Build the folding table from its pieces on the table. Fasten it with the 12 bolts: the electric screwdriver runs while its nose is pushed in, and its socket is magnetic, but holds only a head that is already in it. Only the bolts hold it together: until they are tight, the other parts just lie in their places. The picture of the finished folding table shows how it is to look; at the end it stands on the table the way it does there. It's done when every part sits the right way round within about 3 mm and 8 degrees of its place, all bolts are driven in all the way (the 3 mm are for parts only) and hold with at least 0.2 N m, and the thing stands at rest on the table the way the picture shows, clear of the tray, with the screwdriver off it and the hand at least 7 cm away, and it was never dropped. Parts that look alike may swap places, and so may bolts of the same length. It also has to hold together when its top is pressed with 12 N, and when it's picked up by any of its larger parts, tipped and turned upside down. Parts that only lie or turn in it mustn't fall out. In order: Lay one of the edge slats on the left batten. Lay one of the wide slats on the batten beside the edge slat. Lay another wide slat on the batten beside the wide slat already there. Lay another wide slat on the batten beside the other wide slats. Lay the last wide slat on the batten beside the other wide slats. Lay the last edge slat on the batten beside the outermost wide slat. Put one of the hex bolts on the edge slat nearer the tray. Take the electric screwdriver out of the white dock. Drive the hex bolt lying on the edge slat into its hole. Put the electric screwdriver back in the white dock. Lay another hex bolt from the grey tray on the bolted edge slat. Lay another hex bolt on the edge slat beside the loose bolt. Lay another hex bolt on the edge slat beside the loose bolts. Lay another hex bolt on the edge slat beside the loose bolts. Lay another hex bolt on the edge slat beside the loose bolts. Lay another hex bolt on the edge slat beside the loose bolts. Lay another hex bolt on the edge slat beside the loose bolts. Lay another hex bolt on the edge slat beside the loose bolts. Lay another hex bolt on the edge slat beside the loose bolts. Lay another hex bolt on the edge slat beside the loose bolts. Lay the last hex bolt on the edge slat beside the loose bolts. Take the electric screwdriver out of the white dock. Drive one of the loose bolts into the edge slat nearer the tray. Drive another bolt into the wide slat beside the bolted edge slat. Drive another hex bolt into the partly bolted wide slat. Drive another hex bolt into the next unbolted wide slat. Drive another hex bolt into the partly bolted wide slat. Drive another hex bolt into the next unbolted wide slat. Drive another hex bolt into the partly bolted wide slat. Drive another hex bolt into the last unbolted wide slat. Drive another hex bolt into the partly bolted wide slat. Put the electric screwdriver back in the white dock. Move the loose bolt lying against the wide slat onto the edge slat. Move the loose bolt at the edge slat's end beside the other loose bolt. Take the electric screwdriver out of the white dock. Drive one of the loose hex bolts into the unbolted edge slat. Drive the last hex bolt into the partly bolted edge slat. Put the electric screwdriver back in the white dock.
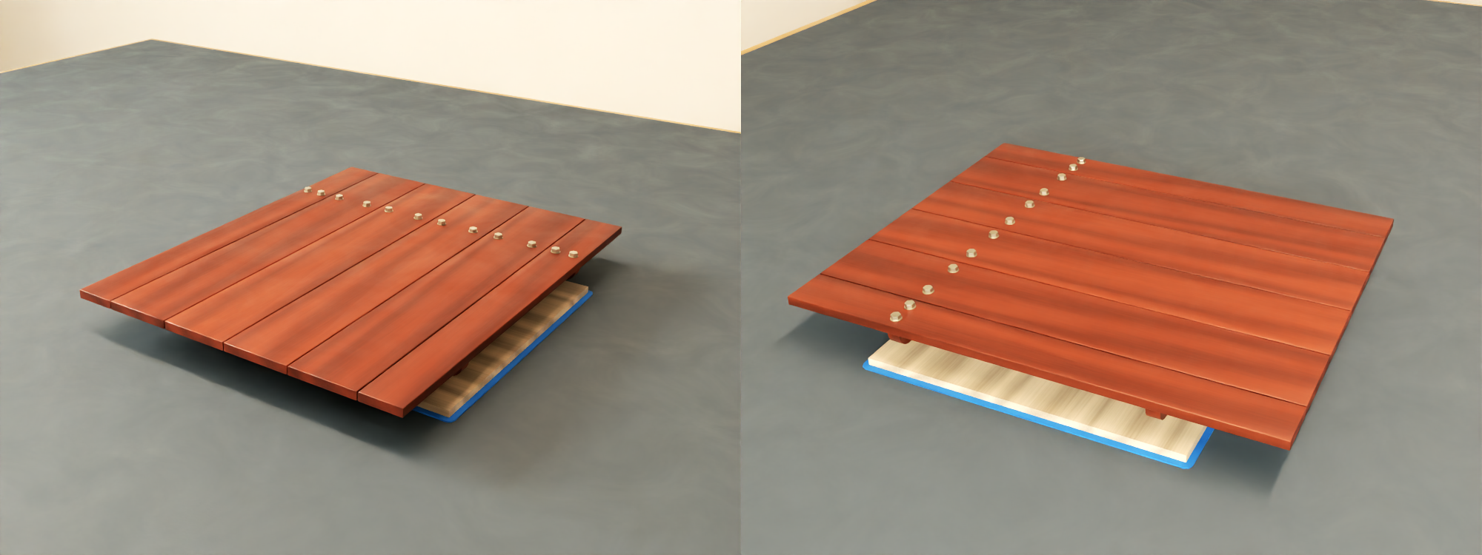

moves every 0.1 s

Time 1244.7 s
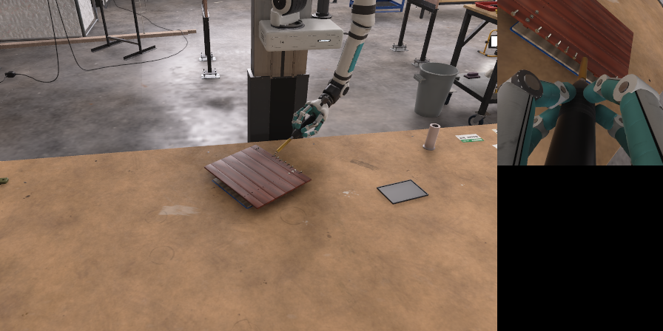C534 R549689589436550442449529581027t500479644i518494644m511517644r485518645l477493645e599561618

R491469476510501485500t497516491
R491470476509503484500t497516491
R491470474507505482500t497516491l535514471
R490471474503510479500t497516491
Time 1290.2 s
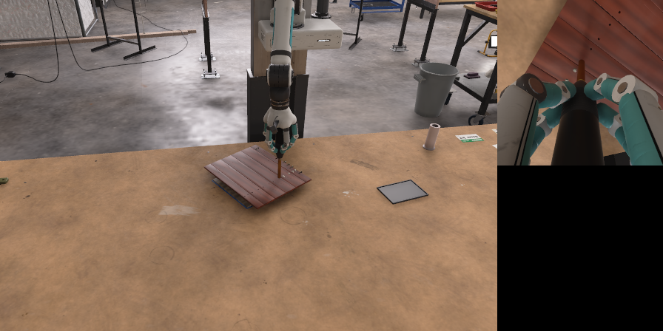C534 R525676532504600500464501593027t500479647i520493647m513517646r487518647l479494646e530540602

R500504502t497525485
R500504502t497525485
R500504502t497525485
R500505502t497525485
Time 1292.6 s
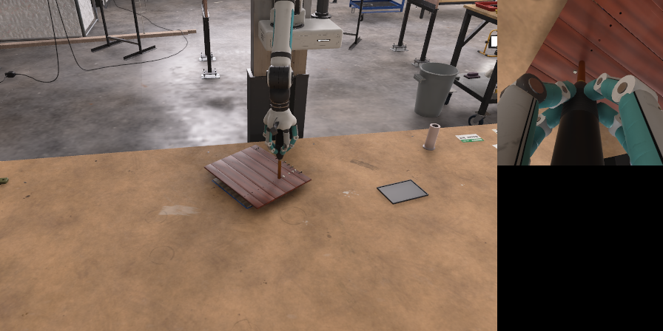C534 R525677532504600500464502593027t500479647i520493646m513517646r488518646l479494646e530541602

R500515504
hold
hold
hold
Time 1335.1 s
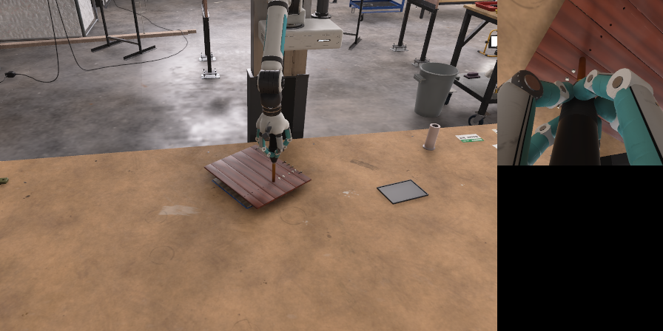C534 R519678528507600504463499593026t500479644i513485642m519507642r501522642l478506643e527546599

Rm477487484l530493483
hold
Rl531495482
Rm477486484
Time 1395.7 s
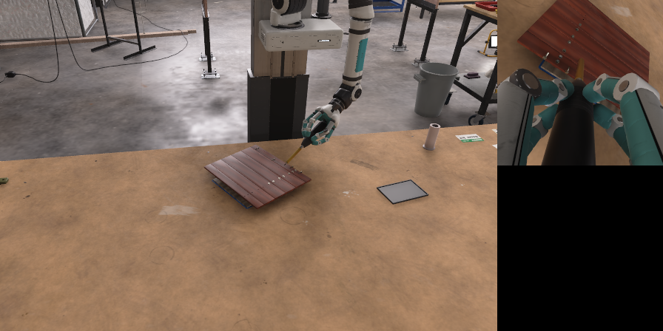C534 R554686567436553445452528583026t500476645i518493644m510515644r486516645l476492645e587551612

R474469476506505481500t498525484
R475470476503510478500t498525484
R475472476498517475500t498525484
R476476478494524473500t498525484
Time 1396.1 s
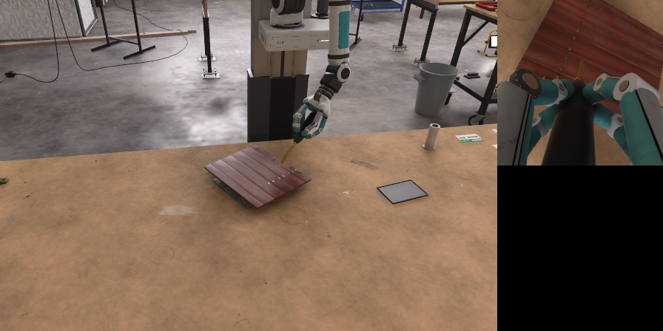C534 R545675557449574456474536590026t500476645i518493644m510515644r486516645l476492645e565531613

R480482482490530474500t498525484
R486487487488533476500t498525484
R490492490487534478500t498525484
R491494492486534480500t498525484
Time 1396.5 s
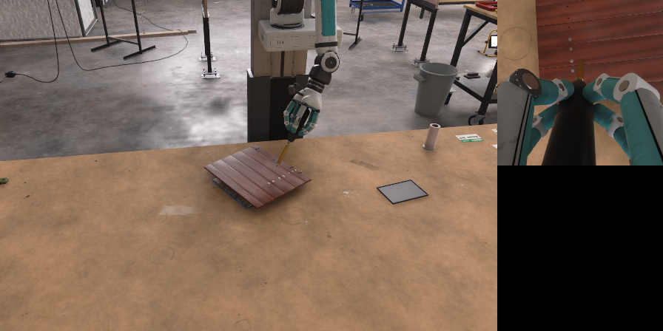C534 R539670550460584464532550581026t500476645i518493644m510515644r486516645l477492645e554525615

R491496493486535482500t498525484
R491496493487536482500t498525484
R491496492487536482500t498525484
R491496492488537482500t498525484
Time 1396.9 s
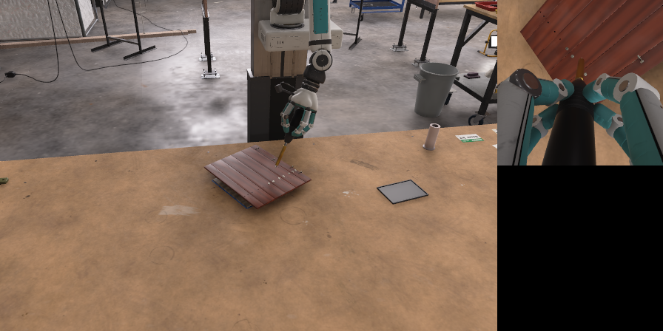C534 R535669547465588467579547540026t500476645i518493644m511515644r486516645l477492645e550524615

R491496493489537483500t498525484
R490497494489537483500t498525484
R491497493489537484500t498525484
R491496493490538484500t498525484
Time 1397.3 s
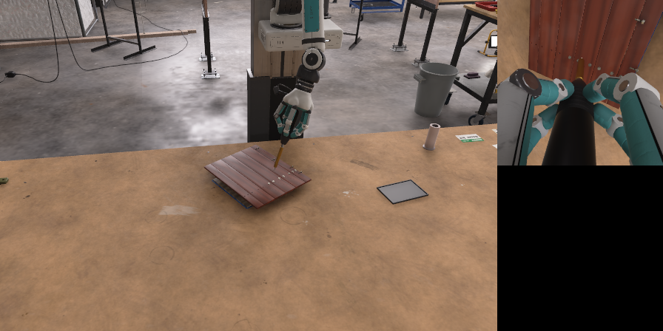C534 R532668543470591471595527484026t500476645i518493644m511515644r486516645l477492645e546524615

R491496493491538485500t498525484
R491496493491538485500t498525484
R491497493492538485500t498525484
R491497493492539486500t498525484
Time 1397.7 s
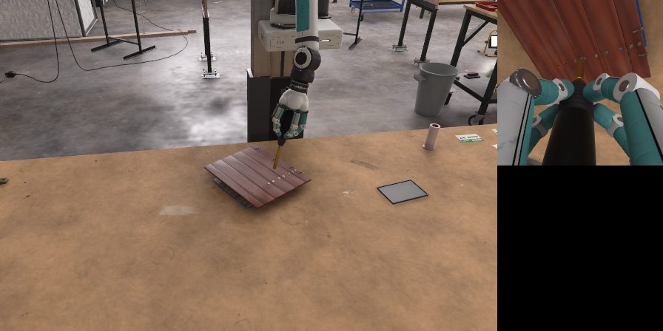C534 R529667540475594475574501432026t500476645i518493644m511515644r486516645l477492645e542525614

R491497493493540487500t498525484
R491497494494540487500t498525484
R491497493494539487500t498525484
R492497493494539488500t498525484
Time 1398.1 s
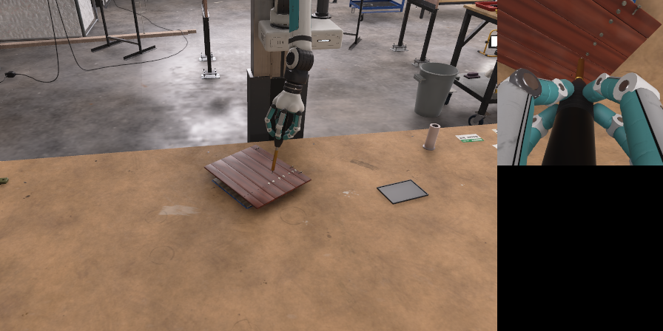C534 R525667537480596480522484404026t500476645i518493644m511515644r486516645l477492645e538526612

R492497493495540488500t498525484
R492497493495540489500t498525484
R491497494496540489500t498525484
R491497494496541489500t498525484
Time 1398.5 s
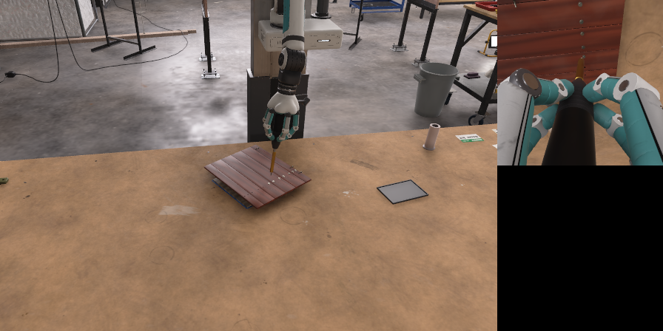C534 R522666533485598483461479410026t500476645i518493644m511515644r486516645l477492645e535528611

R491496494497541490500t498525484
R491496494498541491500t498525484
R491496493499541491500t498525484
R491497492499541491500t498525484
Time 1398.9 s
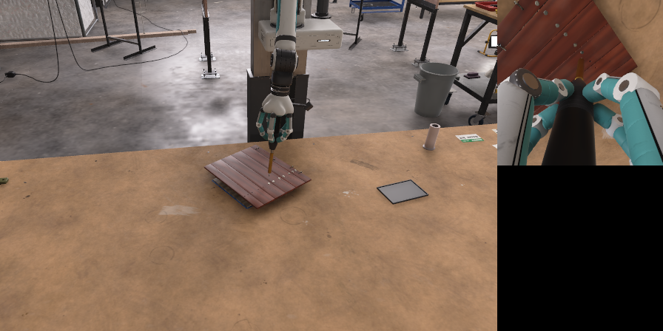C534 R519666530491599488414486451026t500476645i518493644m511515644r486516645l477492645e532531609

R491497492499541492500t498525484
R492496493500542493500t498525484
R492496494501542493500t498525484
R491496493501542493500t498525484
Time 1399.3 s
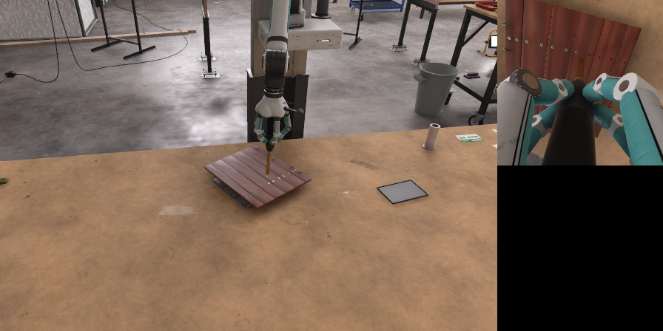C534 R515665527496600493401497510026t500476645i518493644m511515644r486516645l477492645e529534607

R491497493501542494500t498525484
R492496493502542495500t498525484
R492496493503542495500t498525484
R491498493503541495500t498525484
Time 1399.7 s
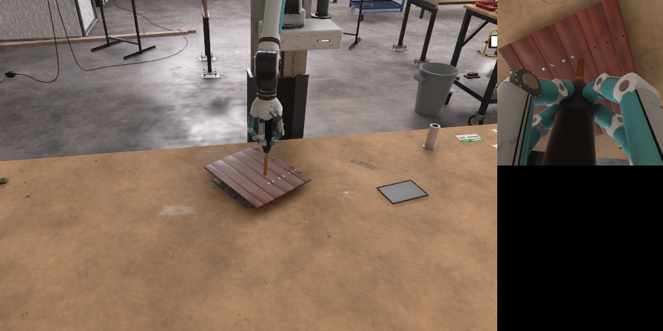C534 R512664523501600497425503566026t500476645i518493644m511515644r486516645l477492645e526538604

R491501493504539496500t498525484
R493506495504534497500t498525484
R497513498502520498500t498525484m495494497
R500515501t498525484
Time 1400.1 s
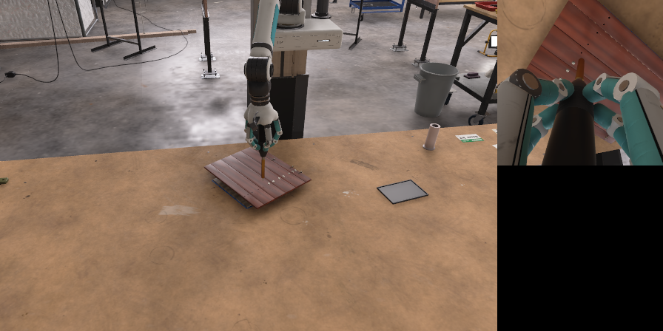C534 R509668521506600501463502593026t500476645i518493644m511515645r486516645l477492645e523544601

R500509501t498525484
R500501501t498525484
Rt498525484
Rt498525484
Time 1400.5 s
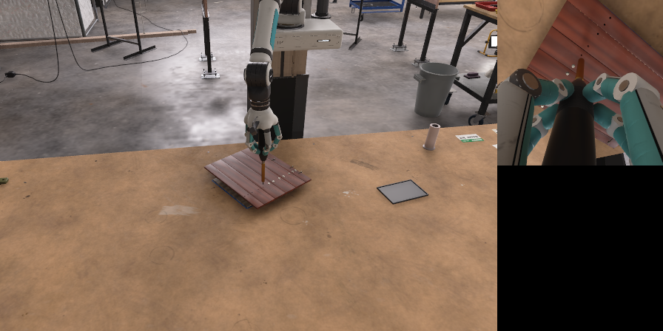C534 R509670521506600500464502593026t500476645i518493644m511515645r486516645l477492645e523546600

Rt498525484
R500498501500501500500t498525484m494493496
Rt498525484
Rt498525484
Rt498525484
Rt498525484
Rt498525484
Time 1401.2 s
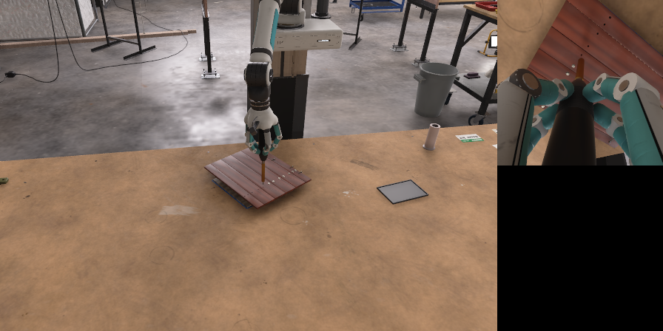C534 R509670521506600500464502593026t500476645i518493644m511515645r486516645l477492645e523546600

R499500499t498525484r510476484
R499503498t498525484
R500503499t498525484
R500501500t498525484
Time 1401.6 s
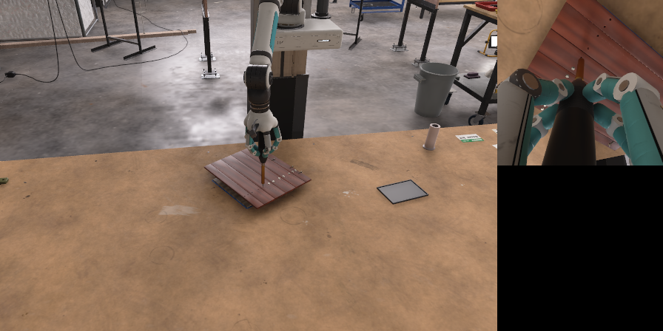C534 R509672520506600501464502593026t500476645i518493644m511515645r486516645l477492645e522547599

R500500501t498525484
R500502501t498525484
R500502501t498525484
R500502501t498525484
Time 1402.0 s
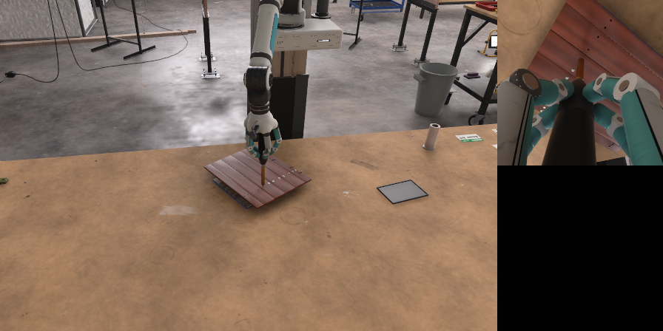C534 R509674520506600500464502593026t500476645i518493644m511515645r486516645l477492645e522548599

Rt498525484
R500499501t498525484
Rt498525484
Rt498525484
Rt498525484
Rt498525484
Rt498525484
R500499501t498525484
R501503502t498525484
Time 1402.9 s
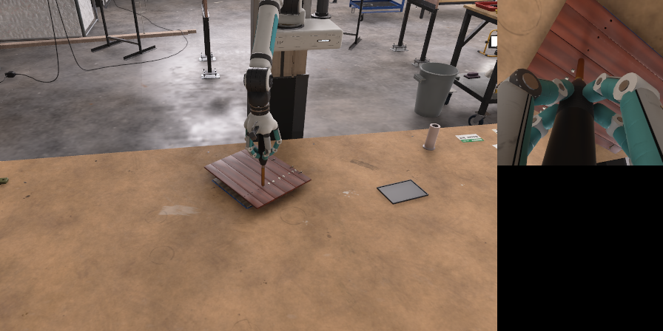C534 R509674520506600500464502593026t500476645i518493644m511515645r486516645l477492645e522549599

R501505502t498525484
R500505503t498525484
R500505503t498525484
R500505502t498525484
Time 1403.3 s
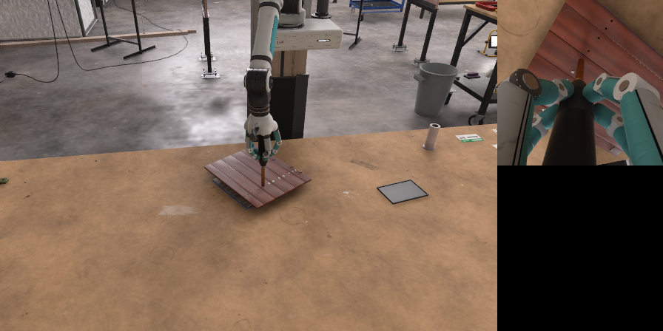C534 R509675520506600500464502593026t500476645i518493644m511515645r486516645l477492645e522549599

R500505502t498525484
R500505503t498525484
R500505503t498525484
R501506503t498525484
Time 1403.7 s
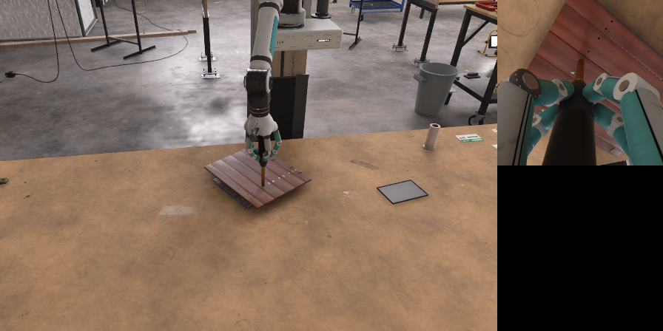C534 R509676520506600500464502593026t500477645i518493644m511515645r486516645l477492645e522550598

R501506503t498525484
R500507503t498525484
R500507503t498525484m494493495
R500508504t498525484r510476485
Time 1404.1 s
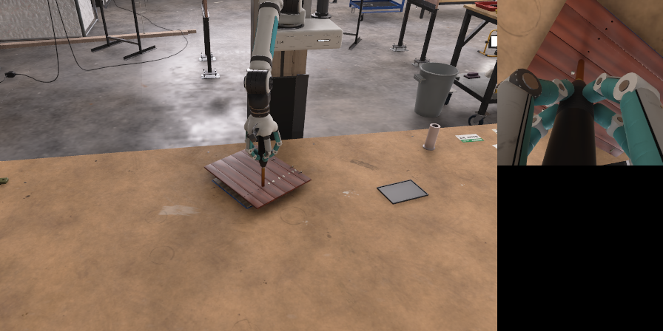C534 R509676520506600500464502593026t500477645i518493644m511515644r486516644l477492645e522550598

Rt498525484
R501508504t498525484m494493496
R501509503t500523487i475509482m484478480r519477480l531510480
R500509503
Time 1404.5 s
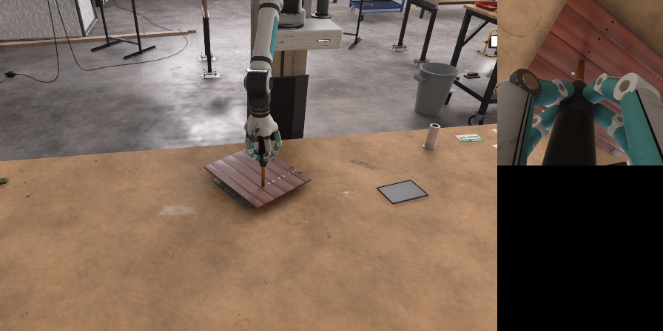C534 R510676520506600500464502593025t500477645i518494643m511515644r488517644l476494645e522550598

R500510504
Rm484479481
R500510504
R500511504
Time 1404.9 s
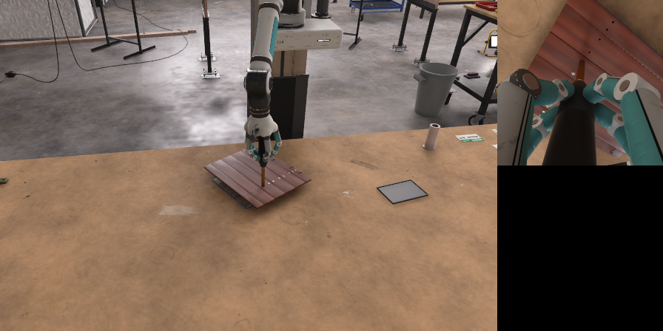C534 R510676520506600500464503593025t500477645i518493643m511514644r488517644l476495645e522550598

hold
R500512505
hold
R500513505
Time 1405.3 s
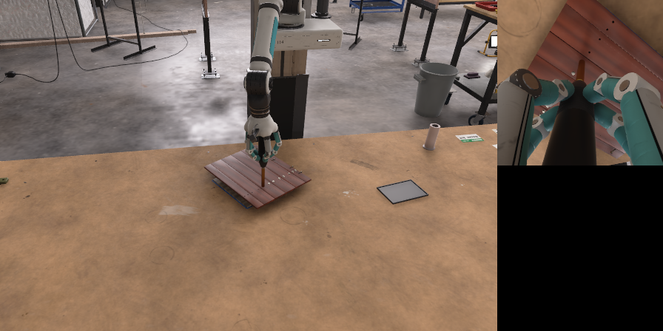C534 R510677520506600499464503593025t500477645i518493643m511514644r488517644l476495645e522551598

hold
R500514505
hold
R500515505
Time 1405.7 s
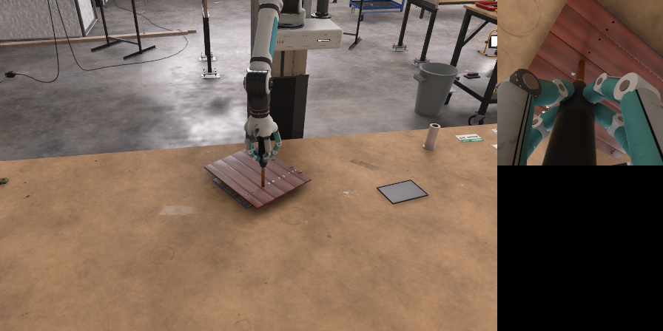C534 R510677520506600499464503593025t500477645i518493643m511514644r488517644l476495645e522551598

hold
hold
hold
hold
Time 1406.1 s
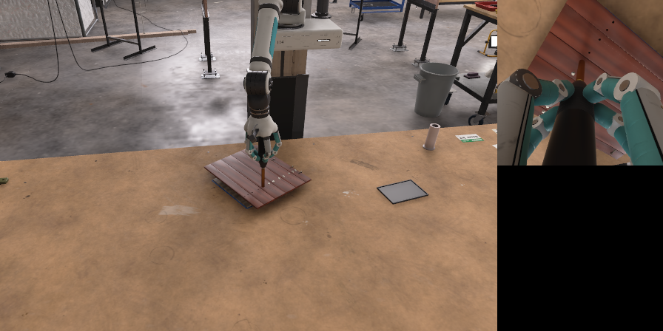C534 R509677520506600499464503593025t500477645i518493643m511514644r488517644l476495645e522551598

hold
hold
hold
hold
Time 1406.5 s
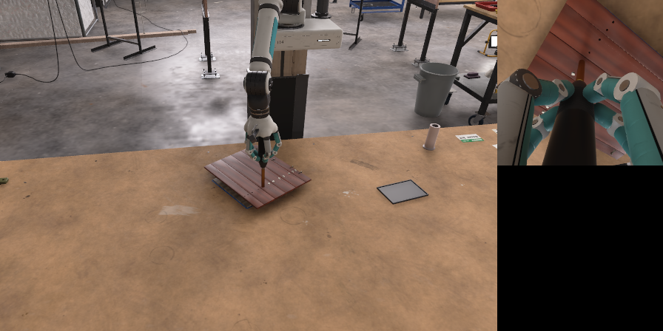C534 R509677520506600499464503593025t500477645i518493643m511514644r488517644l476495645e522551598

hold
hold
hold
hold
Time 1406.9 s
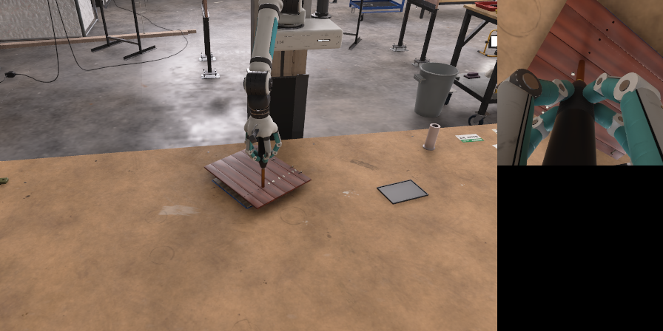C534 R509677520506600499464503593025t500477645i518493643m511514644r488517644l476495645e522551598

hold
hold
Rl531503481
hold
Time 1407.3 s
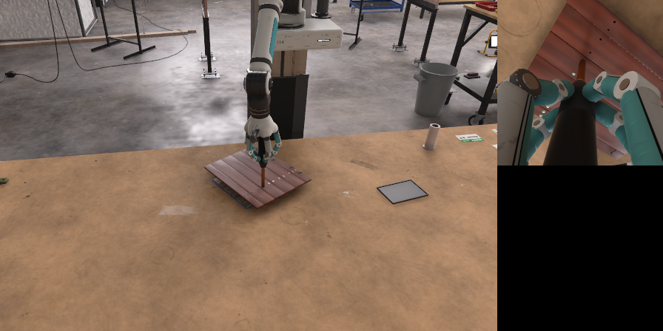C534 R510677520507600499464503593025t500477645i519492643m513513643r491518644l477496644e522551598

hold
Rr514475481l531505480
hold
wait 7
R500510504
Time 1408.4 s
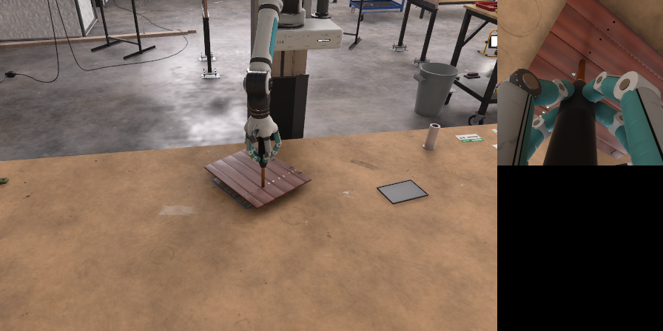C534 R510677520507600499464503593025t500477645i519492643m513513643r490518644l477496645e522551598

R499506505
R499502504
R499498504
R500493504l531506480
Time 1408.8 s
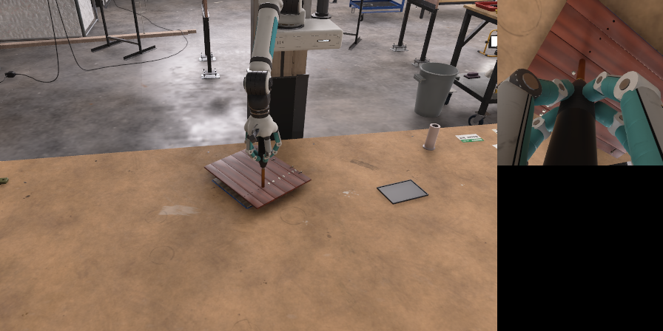C534 R510676520507600500464503593025t500477645i519492644m513513644r490518644l477496645e522550598

R500490505
R499485504
R499480503
R500479501
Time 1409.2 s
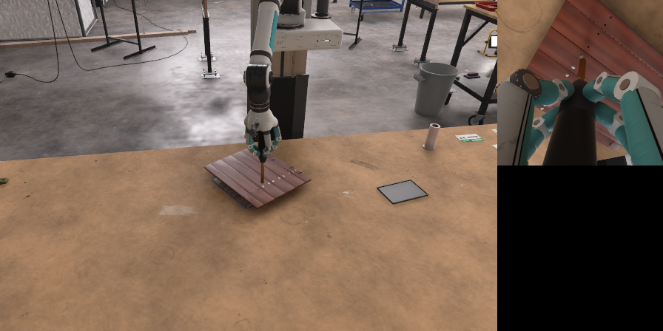C534 R509671521506600500464502593026t500477645i519492644m513514644r490518644l477496645e522546600

R501481501
R500487501
hold
hold
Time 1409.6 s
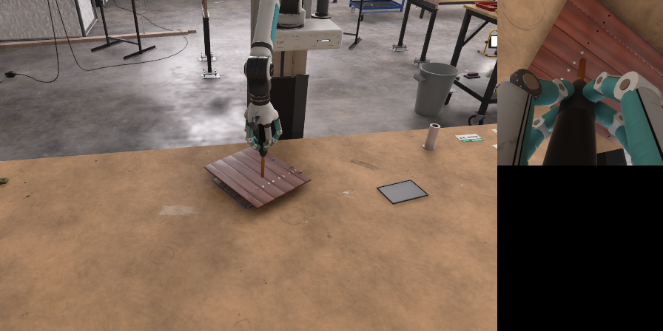C534 R510666521506600500464502593026t500477645i519492644m513514644r490518644l477496645e523543602

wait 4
Rr515475481
hold
Rr515475480l531507479
R501498501500499500500
R503498503499493501500
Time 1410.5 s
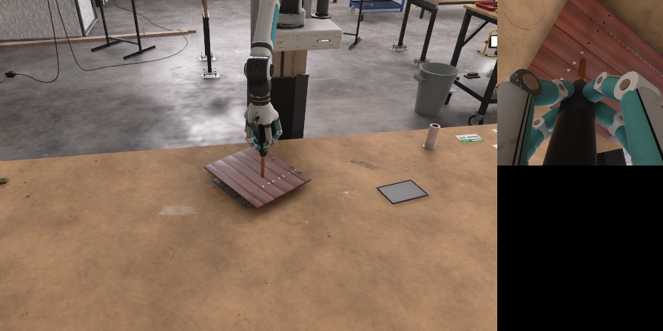C534 R510667521506600501463502593026t500477645i519492644m513514644r490518644l477496645e523543602

R506499505497486503500i474509482
R509499510495476505500
R512498513494468506500
R515499516495463508500
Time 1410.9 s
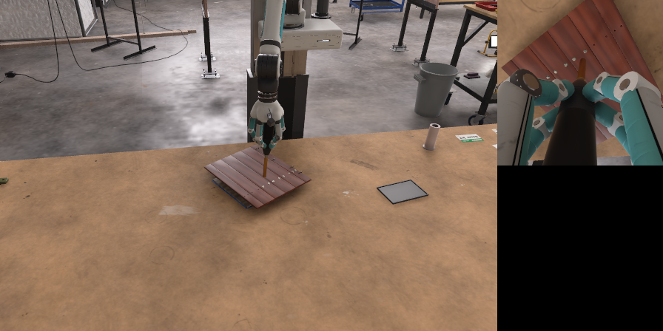C534 R514667525499600494430504572026t500477645i519492644m513514644r490518644l477496645e526538604

R516499516496461509500
R515499515497461510500
R514499515498461511500
R515499516499461512500
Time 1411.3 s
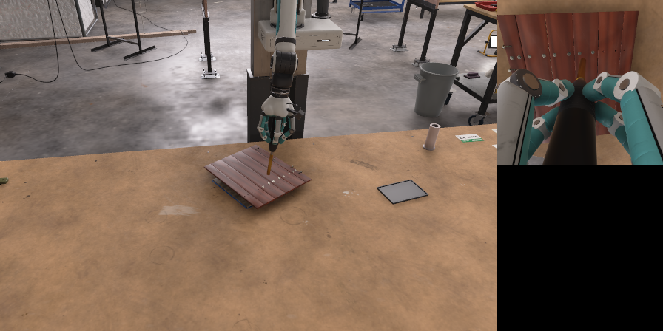C534 R520667531489598486403492521026t500477645i519492644m513514644r490518644l477496645e532531608

R515499516499461513500
R515499516500461513500
R515499516502462514500
R515500516503463515500
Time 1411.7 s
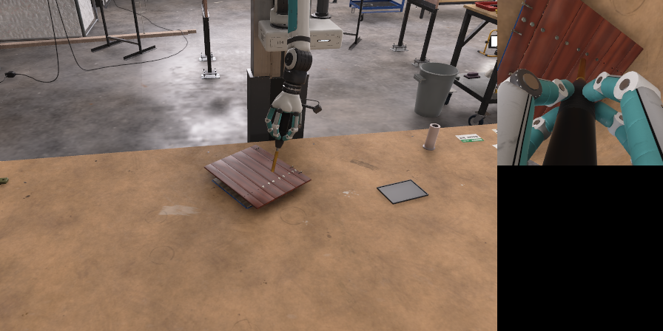C534 R526668538479595478410472466025t500477645i519492644m513514644r490518644l477496645e538526612

R516500515503463516500
R516501515504463517500
R515502515505464518500
R514502515506464519500
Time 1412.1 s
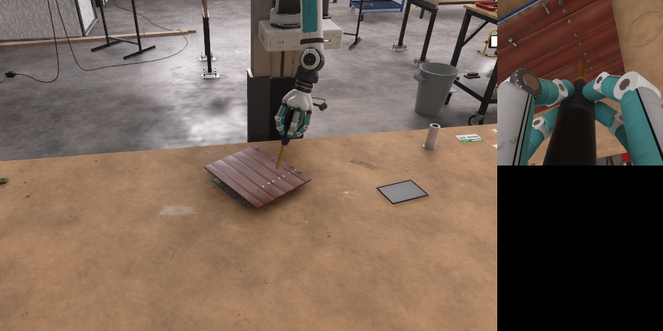C534 R533669544470590470450458424025t500477645i519492644m513514644r490518644l477496645e545524614

R515502515507464519500
R515502515508465520500
R514502515509466521500
R514503514510467522500r515475480
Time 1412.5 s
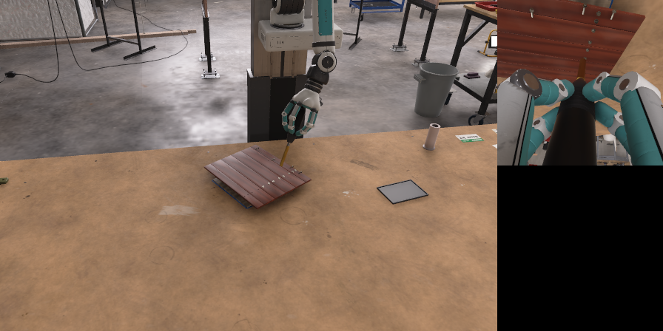C534 R539670549461584462508462408025t500477645i519492644m513514644r490518644l477496645e553525615

R514504514511468522500
R514505514512469523500t500522487
R515505514512469523500
R515506514513470524500
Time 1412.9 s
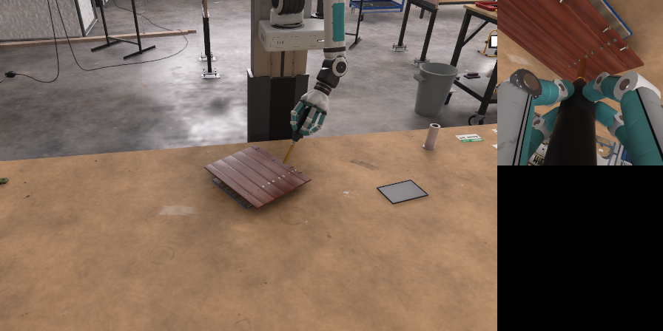C534 R545672555453576456558490420025t500477645i519492644m513513644r491518644l477496645e562528615

R514507515514471525500
R514507515514472525500
R515508514515472526500
R515509513516473527500
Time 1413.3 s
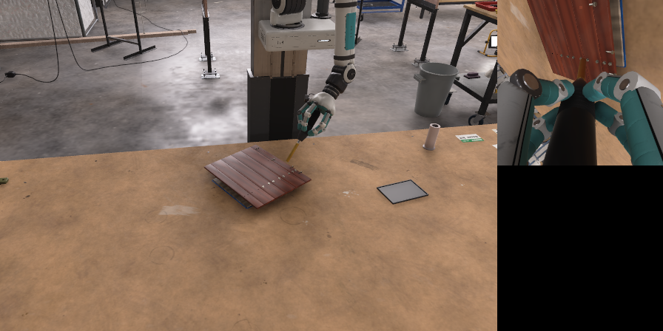C534 R551676560445567450582532453026t500477645i519492644m513513644r491518644l477497645e573534614

R514509513517475527500
R514510514517476528500
R514510514517476528500
R514511514518477528500
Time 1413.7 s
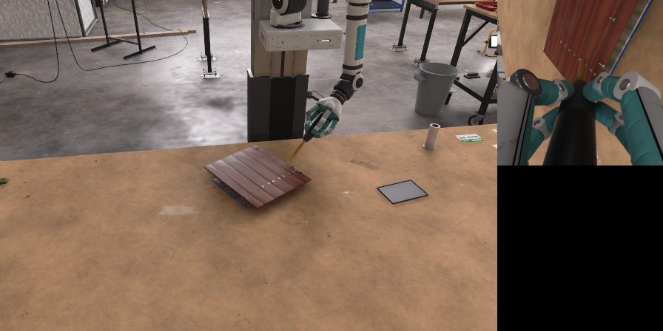C534 R557680566439556444570571495026t500477645i519492644m513514644r491518644l477497645e584544614

R514512513519479529500
R514513512520480530500
R514513513520481530500m482480482
R514513513520482530500l532506479
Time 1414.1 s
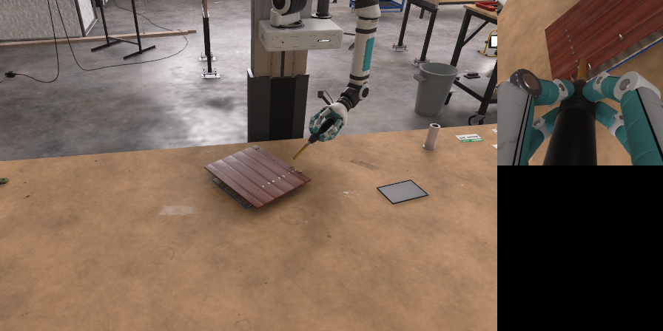C534 R564686571433544440529589534026t500477645i519492644m513514644r491518644l477497645e596556617

R513512513521483531500r515474480
R513511513521485532500
R513511514522486532500
R513512514522487531500
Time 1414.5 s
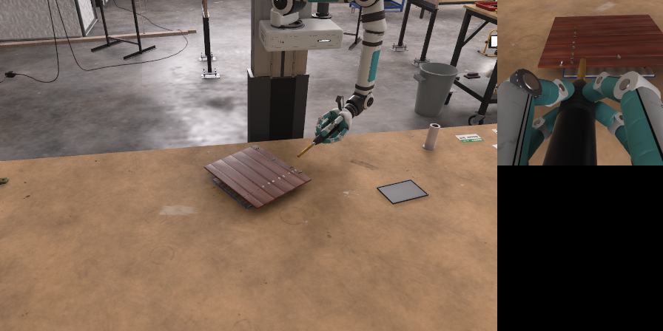C534 R570691576429532437478575563026t500477645i519492644m513514644r491518644l477497645e605568621

R513512513523488531500
R513513512523490532500
R511515510521491530500
R502519503514495519500
